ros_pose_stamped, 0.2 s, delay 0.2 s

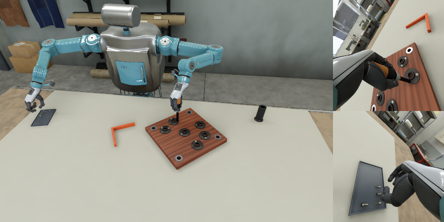R 550 -474 805, 5 -1 -100, 95 -31 5, 9, tips 18 30 106, 18 64 108, 7 44 74. L 516 369 886, 7 10 -99, -94 35 -3, 18, tips 16 -22 125, 26 -58 126, 5 -52 125. Base. Camera 1351 481 1550, -76 -16 -63, -18 98 -3
right_pose: {position: {x: 0.5498, y: -0.4738, z: 0.8053}, orientation: {x: 0.809, y: 0.588, z: 0.019, w: 0.020}}
right_gripper: {position: 0.0086}
right_thumb: {thumb_x: 0.0175, thumb_y: 0.0302, thumb_z: 0.1064}
right_index: {index_x: 0.0180, index_y: 0.0640, index_z: 0.1082}
right_middle: {middle_x: 0.0065, middle_y: 0.0437, middle_z: 0.0744}
left_pose: {position: {x: 0.5164, y: 0.3688, z: 0.8857}, orientation: {x: -0.569, y: 0.820, z: 0.023, w: 0.057}}
left_gripper: {position: 0.0183}
left_thumb: {thumb_x: 0.0162, thumb_y: -0.0218, thumb_z: 0.1248}
left_index: {index_x: 0.0256, index_y: -0.0582, index_z: 0.1263}
left_middle: {middle_x: 0.0053, middle_y: -0.0518, middle_z: 0.1246}
base: {forward: 0.0000, left: 0.0000, turn_left: 0.000}

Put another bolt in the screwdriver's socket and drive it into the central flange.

right_pose: {position: {x: 0.5502, y: -0.4733, z: 0.8051}, orientation: {x: 0.809, y: 0.588, z: 0.018, w: 0.020}}
right_gripper: {position: 0.0089}
right_thumb: {thumb_x: 0.0176, thumb_y: 0.0300, thumb_z: 0.1065}
right_index: {index_x: 0.0181, index_y: 0.0635, index_z: 0.1080}
right_middle: {middle_x: 0.0065, middle_y: 0.0438, middle_z: 0.0746}
left_pose: {position: {x: 0.5164, y: 0.3685, z: 0.8800}, orientation: {x: -0.569, y: 0.820, z: 0.022, w: 0.054}}
left_gripper: {position: 0.0036}
left_thumb: {thumb_x: 0.0199, thumb_y: -0.0527, thumb_z: 0.1158}
left_index: {index_x: 0.0208, index_y: -0.0430, index_z: 0.1202}
left_middle: {middle_x: 0.0057, middle_y: -0.0431, middle_z: 0.1196}
